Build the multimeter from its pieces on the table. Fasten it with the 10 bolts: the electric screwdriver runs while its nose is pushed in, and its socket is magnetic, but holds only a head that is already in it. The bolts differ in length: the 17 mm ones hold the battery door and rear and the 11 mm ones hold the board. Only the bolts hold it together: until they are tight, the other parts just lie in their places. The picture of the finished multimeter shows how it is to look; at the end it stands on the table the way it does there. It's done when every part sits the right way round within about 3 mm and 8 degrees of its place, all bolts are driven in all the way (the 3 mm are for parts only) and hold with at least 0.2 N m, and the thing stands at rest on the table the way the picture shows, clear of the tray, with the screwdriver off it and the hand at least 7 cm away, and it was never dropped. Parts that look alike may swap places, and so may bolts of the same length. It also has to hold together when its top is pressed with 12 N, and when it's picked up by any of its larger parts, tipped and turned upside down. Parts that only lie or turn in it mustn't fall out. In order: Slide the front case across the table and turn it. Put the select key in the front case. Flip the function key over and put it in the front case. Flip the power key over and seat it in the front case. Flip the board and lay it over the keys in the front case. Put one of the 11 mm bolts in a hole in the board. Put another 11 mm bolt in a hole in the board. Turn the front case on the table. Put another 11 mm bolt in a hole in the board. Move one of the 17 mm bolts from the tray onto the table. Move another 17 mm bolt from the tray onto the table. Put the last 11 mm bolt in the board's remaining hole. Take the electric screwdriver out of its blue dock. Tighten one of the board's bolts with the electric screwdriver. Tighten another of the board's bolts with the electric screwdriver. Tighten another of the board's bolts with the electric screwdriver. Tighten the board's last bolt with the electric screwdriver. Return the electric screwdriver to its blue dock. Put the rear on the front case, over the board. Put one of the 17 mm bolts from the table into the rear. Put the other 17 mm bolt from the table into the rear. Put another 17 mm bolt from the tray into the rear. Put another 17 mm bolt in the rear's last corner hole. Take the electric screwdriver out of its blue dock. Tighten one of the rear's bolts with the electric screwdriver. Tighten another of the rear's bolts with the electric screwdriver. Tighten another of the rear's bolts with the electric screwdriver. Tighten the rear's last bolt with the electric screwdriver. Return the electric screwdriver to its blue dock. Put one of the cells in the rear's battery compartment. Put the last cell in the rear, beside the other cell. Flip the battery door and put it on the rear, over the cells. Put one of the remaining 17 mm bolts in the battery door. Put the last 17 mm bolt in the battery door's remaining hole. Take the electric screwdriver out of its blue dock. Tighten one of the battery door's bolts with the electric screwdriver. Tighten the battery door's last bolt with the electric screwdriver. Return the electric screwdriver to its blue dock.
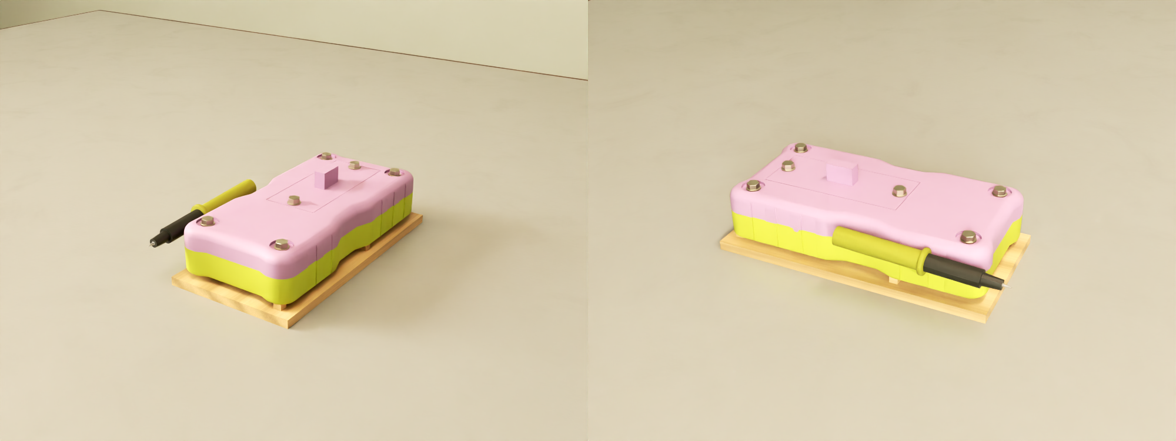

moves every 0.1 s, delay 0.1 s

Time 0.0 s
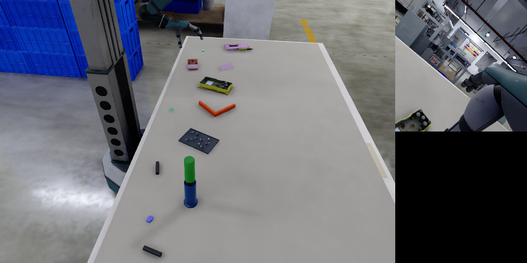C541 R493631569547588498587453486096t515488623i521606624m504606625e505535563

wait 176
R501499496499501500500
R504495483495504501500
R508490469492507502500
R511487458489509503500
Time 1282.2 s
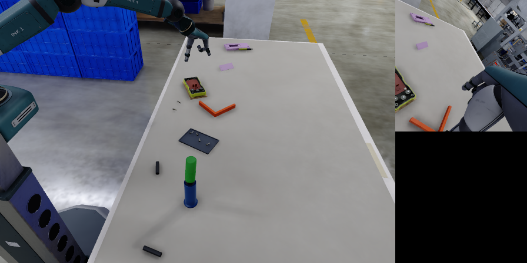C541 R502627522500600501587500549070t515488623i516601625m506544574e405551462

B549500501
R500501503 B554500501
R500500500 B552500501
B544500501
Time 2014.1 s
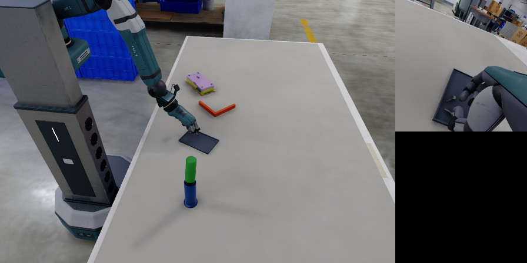C541 R493690472521596521571500430005t518533607i518561608m506543574e426560493

R502506503510514492500
R501507503510513492500
R500510502508510494500
R500513501505506497500
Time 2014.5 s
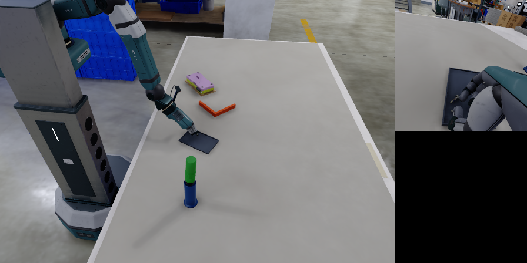C541 R494693473536589529556505417005t518533607i518561608m506543574e428564493

R501510501502503498500
R500504501501501499500
hold
hold
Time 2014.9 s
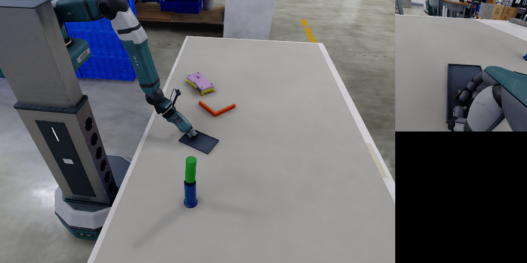C541 R494696474541586531551507414005t518533607i518561608m506543574e429568492

hold
R500501499
R500503500
R500505500
hold
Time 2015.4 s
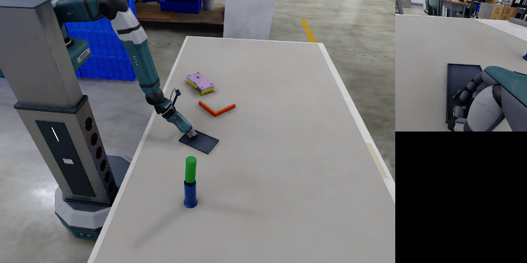C541 R494697474540586531551507414005t518533607i518561608m506543574e429568492

hold
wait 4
Rt500504500i500496501
hold
Ri500495500
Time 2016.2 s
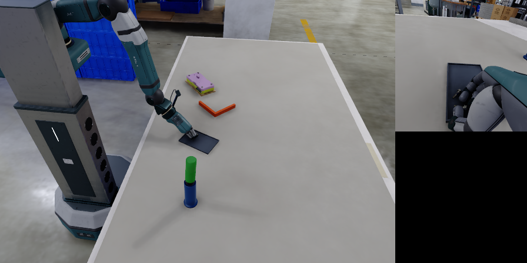C541 R494697474541586531551507414002t518534607i518559608m506543574e429569492

Rt500502500i501495500
Rt500502500i501495500
R499499500i500496500
Rt500503500
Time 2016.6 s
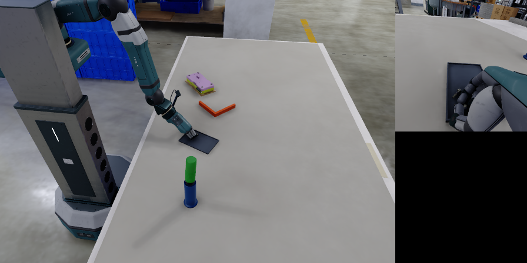C541 R494697474540586531551507414000t518537607i519553608m506543574e429569492

R500499500t500504500
R501502501t500501499
Rt500502497i501496497m500500498
Rt500504496i501494496m500500497
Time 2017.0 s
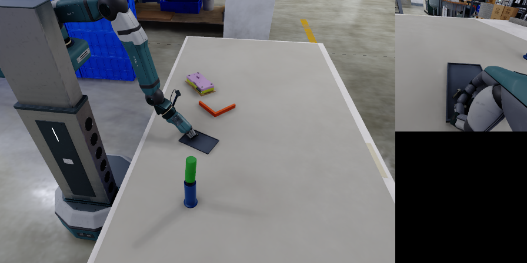C541 R494697474541586531551507414000t518538607i519553608m506543574e429568492

Rm500500497
Rt500504498i501495498m500500497
R500500499499498502500i501496498m500500497
R500500497498497504500m500500497
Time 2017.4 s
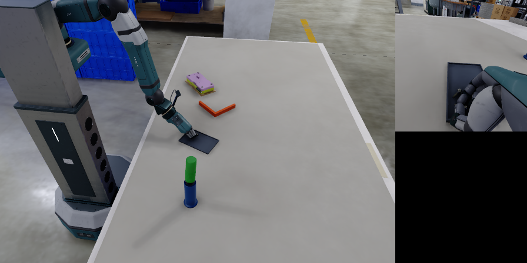C541 R494697474540586531551507414000t518538606i519552608m506543570e429569492

R500500496497496504500t500503498m500500497
R500500497497496503500t500503499m500500497
R500500497497496503500i500497499
R500500497498496504500m500501498
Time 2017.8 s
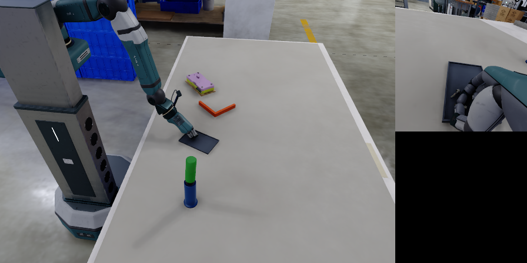C541 R494698472534589529556506417000t518538606i520552608m506543566e429568492

R500500497498496504500m500501499
R500500498497496503500m500501500
R500500498497496503500m500500501
R500500498497496503500
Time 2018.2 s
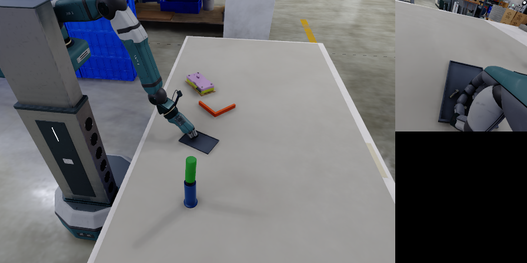C541 R494697471527592528560506420000t518538606i519551608m506544565e428567491

R500500498497496503500
R500500498497496503500
R500500498497496503500
R500500498497496503500
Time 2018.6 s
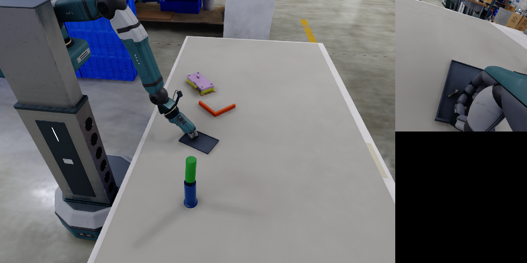C541 R494697471523594526564506424000t518538606i519551608m506544565e428567491

R500500498497496502500t500502499
R501500498497496502500
R501500498497495502500m500500501
R500500498497495502500
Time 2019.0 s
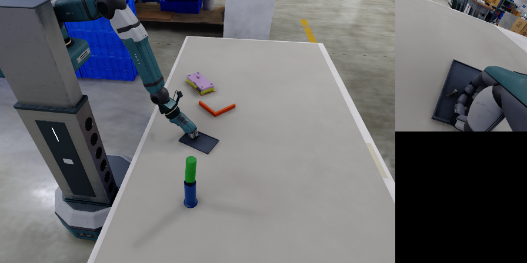C541 R493698470518596523569505427000t518538606i519551608m506544565e428567491

R499500498497496502500
R500500498497496502500
R500500498497495502500
R500500498497495502500
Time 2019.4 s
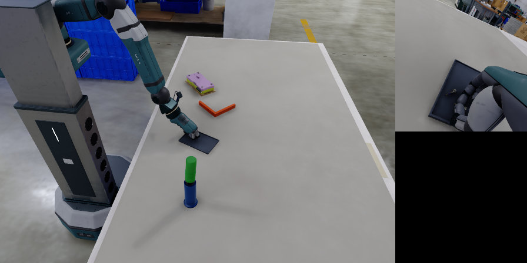C541 R493698468513597520574504433000t518538606i519551608m506544566e428567491

R500500498497495502500
R501500498497496502500
R501500498497496502500
R500500498497495502500
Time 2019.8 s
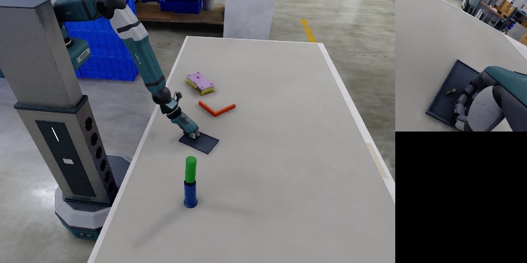C541 R493697467509598516578504437000t518538606i519551608m506544566e428567491

R500500498497495502500
R500500499497495501500
R500500499497495501500
R500500499497495501500
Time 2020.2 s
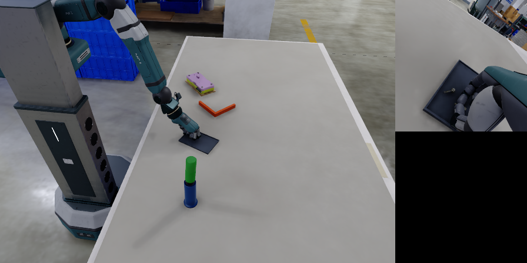C541 R493697467505599512582503443000t518538606i519551608m506544566e428567490

R500501498497496501500
R500501498497496501500
R500500498497495502500
R500500498497495502500
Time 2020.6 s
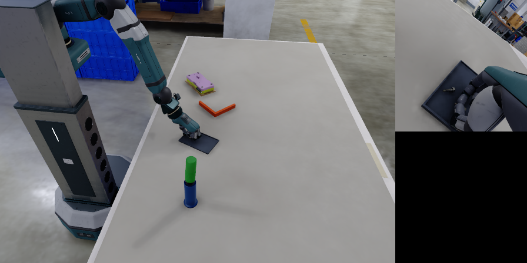C541 R493698466503600509585502447000t518538606i519551608m506544566e428567490

R500500499497495501500
R500500499496495500500
R501500499496495500500
R500500499497496501500
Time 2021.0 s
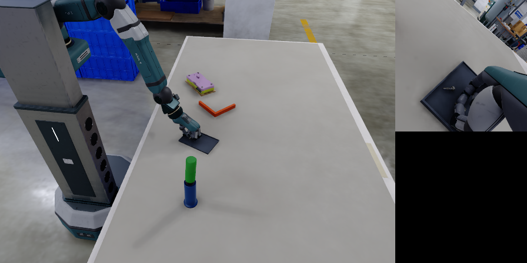C541 R493697465501600503589500455000t518538606i519551608m506544566e428567490

R500500499497496501500i501498498
R500500499497495501500
R500501498496495501500
R500501499496495501500i500497498
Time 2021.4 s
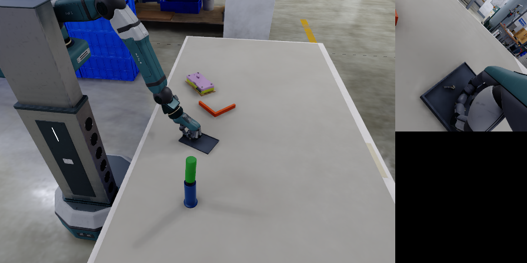C541 R493697464499600498592500460000t518538606i520552608m506544566e428567490

R500500499497496500500
R500500500497496500500
R500500500496495500500
R500500500496495500500
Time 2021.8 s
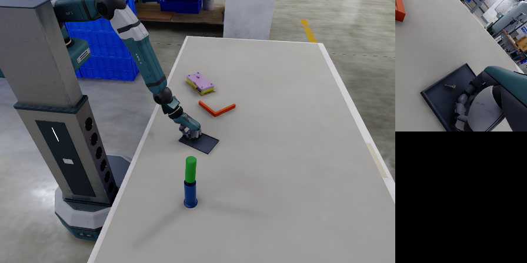C541 R493697464499600494594499466000t518538606i519552608m506544566e428567490

R500500500497495501500
R500501500497496501500
R500501500496496500500
R500500500496495500500
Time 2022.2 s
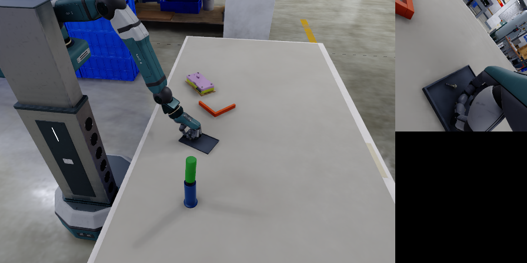C541 R493697464499599488596498473000t518538606i519552608m506544566e428567491

R500500500496495500500
R500500500496496500500
R500501500497496500500
R500500500497496500500
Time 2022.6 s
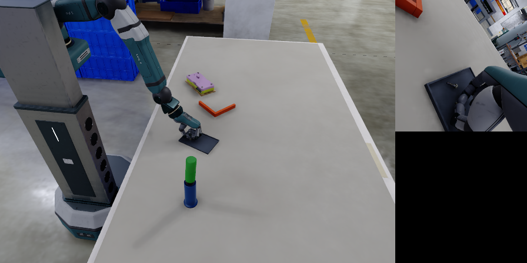C541 R493697463500598483598496479000t518538606i519552608m506544566e428567491

hold
hold
R500501500
hold
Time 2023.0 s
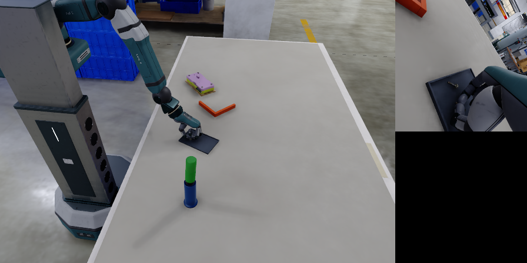C541 R493697463500598480598496482000t518538606i519552608m506544566e428567491

hold
Rt500501500i500499499
Rt500499500i500501500
Rt500497500i500503500
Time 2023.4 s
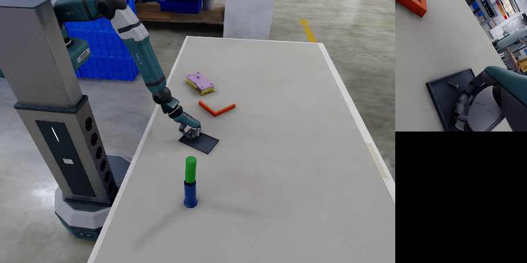C541 R493697463500598480598496482000t518538606i519552607m506544566e428567491

hold
hold
Rt500497500i499503500
hold
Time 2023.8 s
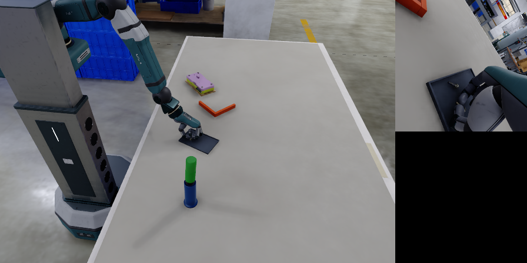C541 R493697463500598480598496482000t518535606i519554607m506544566e428567491

Ri499504500
R500493499501501500500t500497501i499506501m500499503
R499485499502502500500m500498504
R499479497504505500500t500500501m500499504
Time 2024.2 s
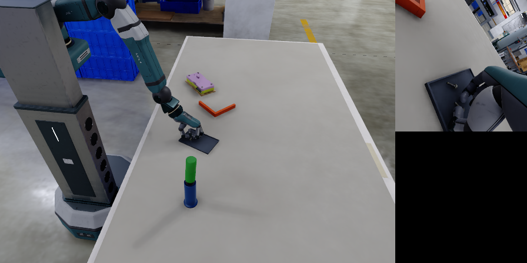C541 R493697463500598481598496482004t518533606i518559607m506544567e428567491

R499480496507508501500t500501500m500499503
R499482495507509501500m500500502
R499485496506508501500m500500502
R499491498504505500500i500499500
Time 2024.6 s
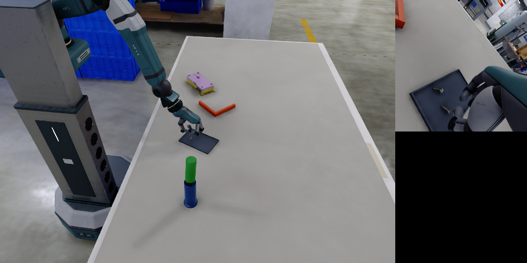C541 R493688462498599489596499471005t518532607i518562608m506542572e425560491

R500496499m500501502
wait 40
Rt500501500
R499500499
R499501498500501500500
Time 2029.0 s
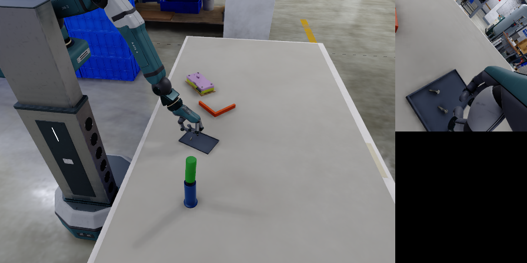C541 R492686462498600492595500468005t518532607i518561608m506543574e425558491

R499501498
hold
hold
hold
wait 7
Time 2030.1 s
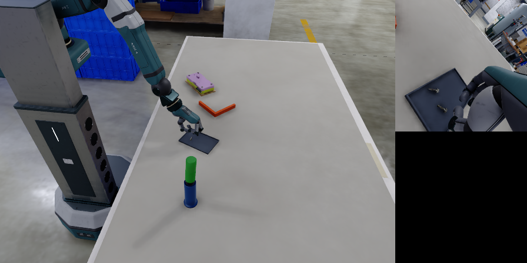C541 R492687461498600492594500467004t518533607i518561608m506543574e425558491

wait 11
R500507502497496500500
R501517504494492500500
R502523505494492499500
R501523504495494499500
